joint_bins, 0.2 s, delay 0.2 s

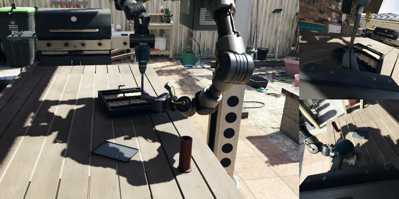R joints 82 -5 -104 105 -28 -23 -86, 352 240 288, 1 77 -64, 100 -1 0, 36. L joints -4 51 -75 98 49 24 -143, 345 245 110, 81 -59 -2, -59 -81 0, 2. Torso joints 855. Base. Camera 407 1458 543, -7 -94 -34, -100 7 2

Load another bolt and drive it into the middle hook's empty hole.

128 128 128 128 128 128 128 61 128 128 128 128 128 128 128 9 128 128 128 128
